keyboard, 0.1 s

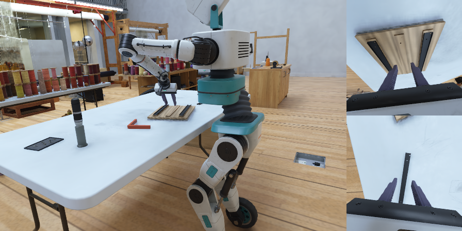R 251 306 1846, 0 100 0, -71 0 70, 50. L -32 320 1468, 15 77 62, -97 0 24, 46. Base. Camera 409, -1 26 96, 100 5 0

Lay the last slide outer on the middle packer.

R> f1 x4
